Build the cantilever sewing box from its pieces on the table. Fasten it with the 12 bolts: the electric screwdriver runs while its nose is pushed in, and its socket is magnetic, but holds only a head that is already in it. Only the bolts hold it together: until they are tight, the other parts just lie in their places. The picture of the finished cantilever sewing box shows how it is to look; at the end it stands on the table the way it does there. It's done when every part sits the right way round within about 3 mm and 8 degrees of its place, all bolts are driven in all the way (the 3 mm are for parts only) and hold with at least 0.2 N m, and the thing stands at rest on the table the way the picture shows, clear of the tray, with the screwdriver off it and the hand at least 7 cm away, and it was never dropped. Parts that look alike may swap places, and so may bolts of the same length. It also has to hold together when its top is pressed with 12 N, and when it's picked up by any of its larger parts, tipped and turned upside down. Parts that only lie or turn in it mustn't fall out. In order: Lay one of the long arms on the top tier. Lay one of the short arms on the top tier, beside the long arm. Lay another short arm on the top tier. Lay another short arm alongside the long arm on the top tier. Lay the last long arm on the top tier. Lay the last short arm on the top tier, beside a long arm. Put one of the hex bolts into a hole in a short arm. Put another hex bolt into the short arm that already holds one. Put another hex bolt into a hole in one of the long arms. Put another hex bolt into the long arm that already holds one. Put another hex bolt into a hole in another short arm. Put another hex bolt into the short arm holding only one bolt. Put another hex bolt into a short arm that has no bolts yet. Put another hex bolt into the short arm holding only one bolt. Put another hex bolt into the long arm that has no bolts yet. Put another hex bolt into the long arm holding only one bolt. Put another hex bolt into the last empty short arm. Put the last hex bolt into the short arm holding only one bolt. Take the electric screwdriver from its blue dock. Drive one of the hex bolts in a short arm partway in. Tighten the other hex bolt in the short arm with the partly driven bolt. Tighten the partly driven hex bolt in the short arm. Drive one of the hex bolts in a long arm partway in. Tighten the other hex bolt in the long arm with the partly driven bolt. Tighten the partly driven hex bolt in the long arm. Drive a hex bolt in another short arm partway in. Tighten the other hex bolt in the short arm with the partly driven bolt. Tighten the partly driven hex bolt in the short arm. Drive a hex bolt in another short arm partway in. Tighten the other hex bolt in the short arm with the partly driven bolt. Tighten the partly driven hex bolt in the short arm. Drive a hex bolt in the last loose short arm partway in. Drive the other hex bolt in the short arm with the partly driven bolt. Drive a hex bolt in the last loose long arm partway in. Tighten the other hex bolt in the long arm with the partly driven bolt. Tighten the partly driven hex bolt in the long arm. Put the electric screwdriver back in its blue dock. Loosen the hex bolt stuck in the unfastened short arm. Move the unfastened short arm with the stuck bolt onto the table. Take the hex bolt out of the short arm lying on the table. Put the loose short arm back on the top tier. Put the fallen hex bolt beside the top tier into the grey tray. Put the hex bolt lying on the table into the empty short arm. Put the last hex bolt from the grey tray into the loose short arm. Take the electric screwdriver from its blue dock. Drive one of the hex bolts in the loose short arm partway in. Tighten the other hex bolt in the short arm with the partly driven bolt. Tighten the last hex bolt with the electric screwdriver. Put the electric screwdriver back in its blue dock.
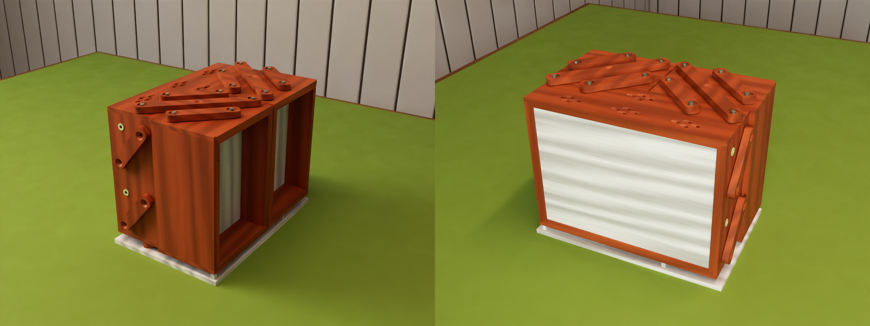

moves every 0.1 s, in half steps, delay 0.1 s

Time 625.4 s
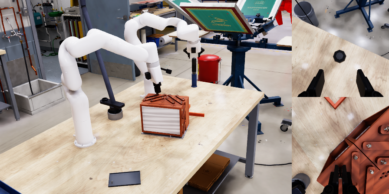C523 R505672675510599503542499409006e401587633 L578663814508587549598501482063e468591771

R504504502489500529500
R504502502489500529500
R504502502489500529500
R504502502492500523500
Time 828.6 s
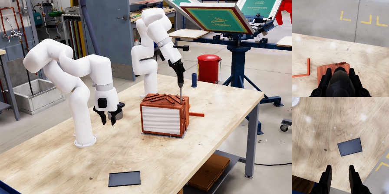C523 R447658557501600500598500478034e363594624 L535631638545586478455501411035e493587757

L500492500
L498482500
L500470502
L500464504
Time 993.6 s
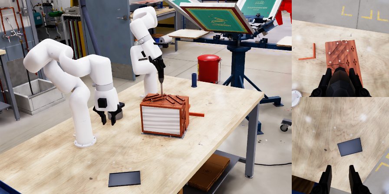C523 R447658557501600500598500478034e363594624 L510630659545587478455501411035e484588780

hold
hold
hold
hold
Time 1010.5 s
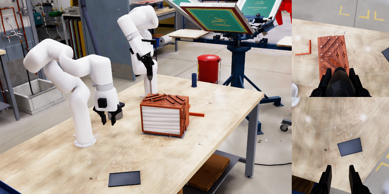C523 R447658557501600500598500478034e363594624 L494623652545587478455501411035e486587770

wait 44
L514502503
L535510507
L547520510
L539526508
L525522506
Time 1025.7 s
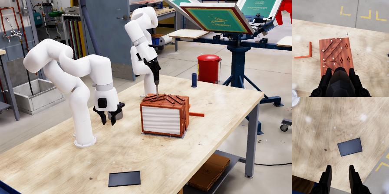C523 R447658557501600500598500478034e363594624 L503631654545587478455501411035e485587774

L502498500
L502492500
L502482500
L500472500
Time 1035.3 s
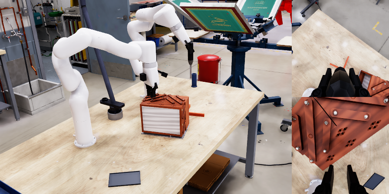C523 R496663642500600499550499413026e389587631 L558622708550587503505501400035e476596796

R541520568502520500500
R526524546500512500500
R510522519500504498500
R502512504
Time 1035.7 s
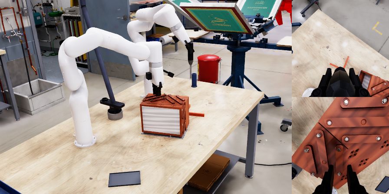C523 R503667654500600499539499408026e400587633 L558622708550587503505501400035e476596796

hold
R500500500
hold
hold
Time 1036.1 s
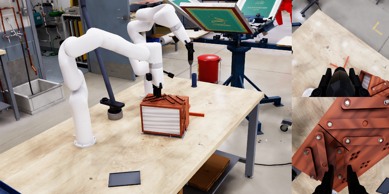C523 R503669654501600499540499408026e400587633 L558622708550587503505501400035e476596796

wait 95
R500504500
R500508500
R500512500500502500500
R500512500
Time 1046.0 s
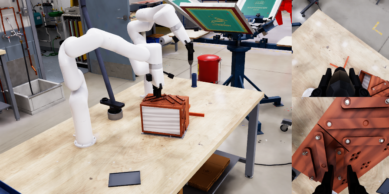C523 R503670654501600499540499408026e400587633 L558622708550587503505501400035e476596796

R498514500
R498512500
R500510500
R500510500
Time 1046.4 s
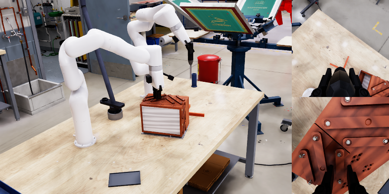C523 R503672654501600499539499408026e401587633 L558622708550587503505501400035e476596796

R498512500
R500508500
R500506500
R500506500
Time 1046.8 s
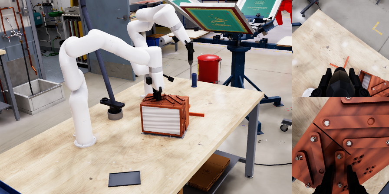C523 R503674654501600499539499408026e401587634 L558622708550587503505501400035e476596796

R500506500
R500506500
R500504500
hold
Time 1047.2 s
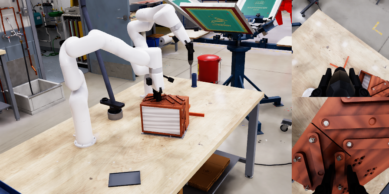C523 R503675654501600499539499408026e401587634 L558622708550587503505501400035e476596796

hold
R500500500
hold
hold
R500500500500500500474
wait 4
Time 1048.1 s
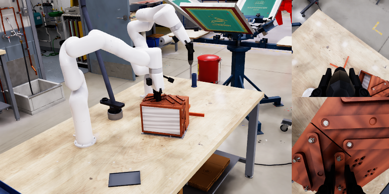C523 R503676654501600499539499408016e401587634 L558622708550587503505501400035e476596796

hold
hold
hold
hold
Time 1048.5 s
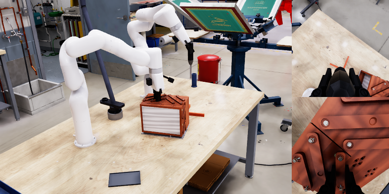C523 R503676654501600499539499408016e401587634 L558622708550587503505501400035e476596796

R500498500
R500492500
R500490500
R500492500
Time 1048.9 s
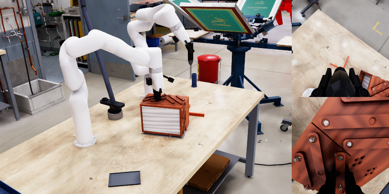C523 R503675654501600499539499408016e401587634 L558622708550587503505501400035e476596796

R500496500
R500494500
hold
R500498500
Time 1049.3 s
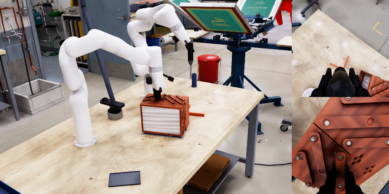C523 R503674654501600500539499408016e401587634 L558622708550587503505501400035e476596796

hold
hold
hold
hold
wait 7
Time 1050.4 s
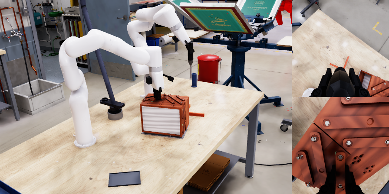C523 R503674654501600499539499408016e401587634 L558622708550587503505501400035e476596796

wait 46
R500498502500498500500
R498498504500494500500
R499498506500492500500
R499500506500492500500
R498500504500494500500
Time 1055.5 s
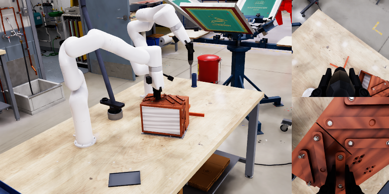C523 R503673655501600500542499409016e401587634 L558622708550587503505501400035e476596796

hold
R500500500
hold
hold
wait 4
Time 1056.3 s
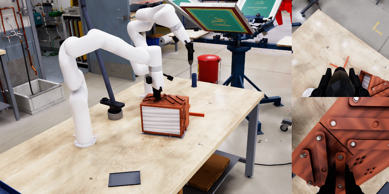C523 R503673655501600500544499410016e401587634 L558622708550587503505501400035e476596796

hold
hold
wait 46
R500502500500500500508
R500506498
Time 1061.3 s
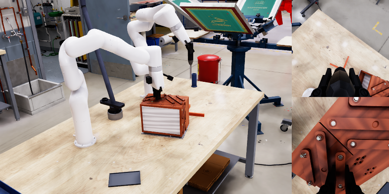C523 R503673655501600500544499410016e401587634 L558622708550587503505501400035e476596796

R498508498
R500508500
R500504500
R500504500
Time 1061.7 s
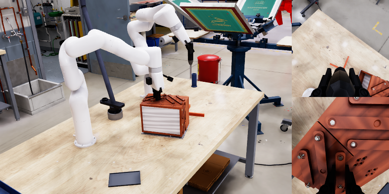C523 R503675655501600500544499410016e401587634 L558622708550587503505501400035e476596796

hold
R500502500
hold
hold
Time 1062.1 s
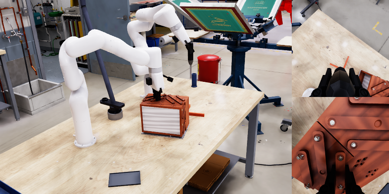C523 R503675655501600500544499410016e401587634 L558622708550587503505501400035e476596796

hold
hold
hold
hold
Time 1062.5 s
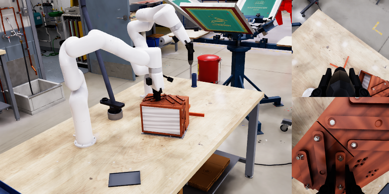C523 R503675655501600500544499410016e401587634 L558622708550587503505501400035e476596796

hold
hold
hold
hold
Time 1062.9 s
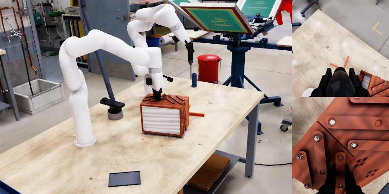C523 R503675655501600500544499410016e401587634 L558622708550587503505501400035e476596796

hold
hold
hold
hold
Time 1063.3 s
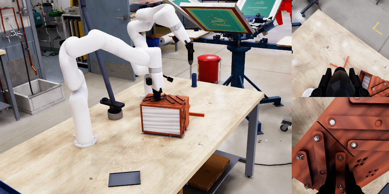C523 R503675655501600500544499410016e401587634 L558622708550587503505501400035e476596796

hold
hold
hold
hold
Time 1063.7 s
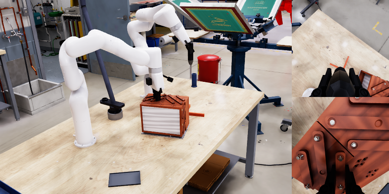C523 R503675655501600500544499410016e401587634 L558622708550587503505501400035e476596796

hold
hold
hold
hold
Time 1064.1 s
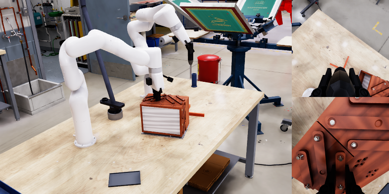C523 R503675655501600500544499410016e401587634 L558622708550587503505501400035e476596796

hold
hold
hold
hold
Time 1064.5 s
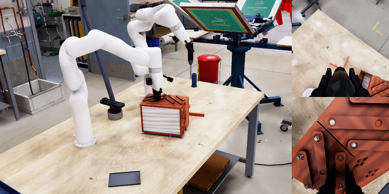C523 R503675655501600500544499410016e401587634 L558622708550587503505501400035e476596796

hold
hold
hold
hold
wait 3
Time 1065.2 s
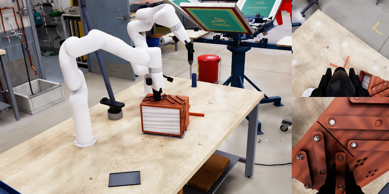C523 R503675655501600500544499410016e401587634 L558622708550587503505501400035e476596796

hold
hold
hold
hold
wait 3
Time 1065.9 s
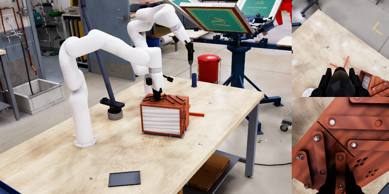C523 R503675655501600500544499410016e401587634 L558622708550587503505501400035e476596796

hold
hold
hold
hold
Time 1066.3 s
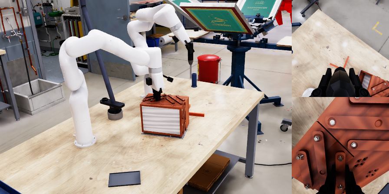C523 R503675655501600500544499410016e401587634 L558622708550587503505501400035e476596796

hold
hold
hold
hold
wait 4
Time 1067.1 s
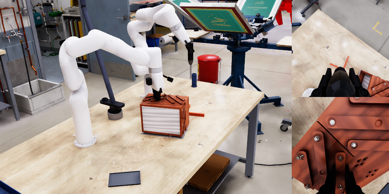C523 R503675655501600500544499410016e401587634 L558622708550587503505501400035e476596796

hold
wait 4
R500500502
hold
hold
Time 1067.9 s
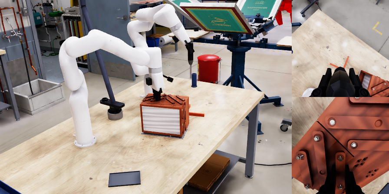C523 R503675655501600500544499410016e401587634 L558622708550587503505501400035e476596796

hold
hold
hold
hold
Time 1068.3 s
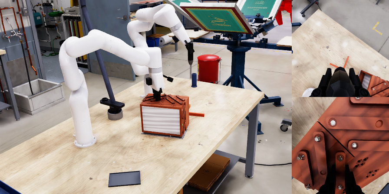C523 R503675655501600500544499410016e401587634 L558622708550587503505501400035e476596796

hold
hold
hold
R500500500500500500514
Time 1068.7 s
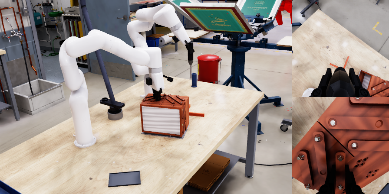C523 R503675655501600500544499410016e401587634 L558622708550587503505501400035e476596796

R500500500500500500505
hold
hold
hold
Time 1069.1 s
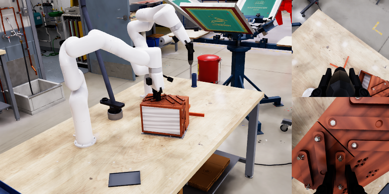C523 R503675655501600500544499410027e401587634 L558622708550587503505501400035e476596796

hold
hold
R500496500
R500490500
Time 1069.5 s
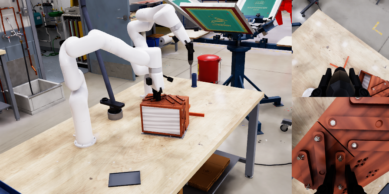C523 R503675655501600500544499410021e401587634 L558622708550587503505501400035e476596796

R500482500
R500480500
R502474500
R500466500
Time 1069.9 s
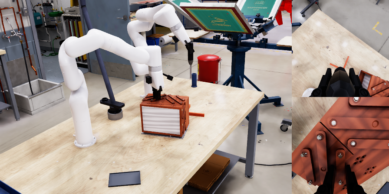C523 R503672655501600500544499410021e400587634 L558622708550587503505501400035e476596796

R500468500
R500484500
R500498500
hold
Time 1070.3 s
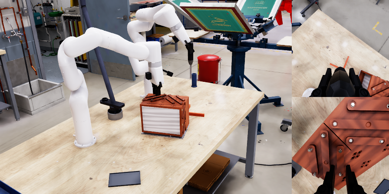C523 R503667655501600500544499410021e399586633 L558622708550587503505501400035e476596796

hold
hold
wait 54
R500494500 L487496487500504498500
R500488500 L469496471500508498500
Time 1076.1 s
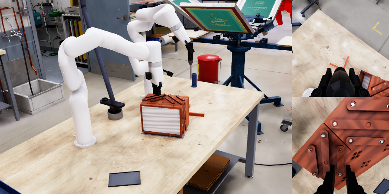C523 R503667655501600500544499410021e399586633 L558622708550587503505501400035e476596796

R498480496 L447494451500512500500
R493478489500500500513 L434494440500514500500
R481480466 L423494431500518500500
R468484439 L421494429500520500500
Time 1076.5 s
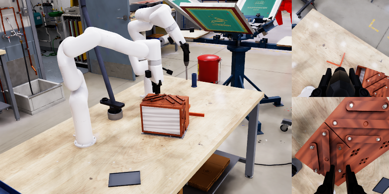C523 R502664654501600500544499410022e398586633 L549621700550587499497500400035e477595795

R456488418 L423494429500520500500
R449490410 L423496429500518500500
R445492407 L421496427500518500500
R447494407 L421498429500518500500
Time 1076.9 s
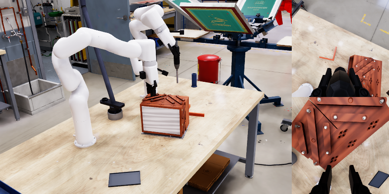C523 R494661640501600500544499410034e387587632 L533620685550586492484501401035e480592791

R449494408 L423498429500520500500
R447496409 L423500429500520500500
R447496407 L423500429500520500500
R447496409 L423502429498518500500
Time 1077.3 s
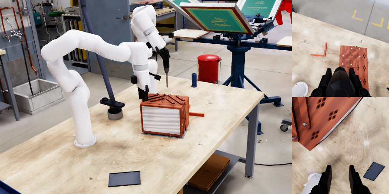C523 R483660620501600500544499410034e376589631 L517620670548586486471501404035e482589783

R447498407 L423504429498518500500
R447498409 L425508433500518500500
R447498409e478508498 L443512447500516500500
R447496409 L461516466498510500500
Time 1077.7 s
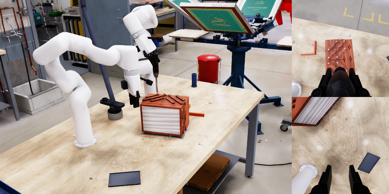C523 R472659602501600500544499410034e369591632 L501622656546586480459501409035e485587773

R445498405 L480512482
R447498411498500502500 L491504495500502500500
R447498407
R449500406
